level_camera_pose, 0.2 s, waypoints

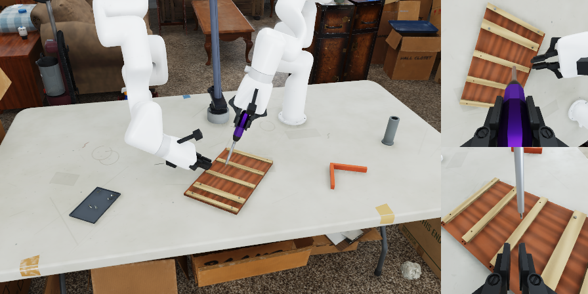R -58 779 1048, 82 55 16, 14 8 -99, 10. L 73 617 1058, -31 95 -7, -95 -30 12, 27. Camera 861, 0 56 83, 100 0 0
R486695512582555516514508401010 L518654515469595493405470512027

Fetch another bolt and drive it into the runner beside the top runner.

R474693510576562518498530405010 L522654510481598495402481500002
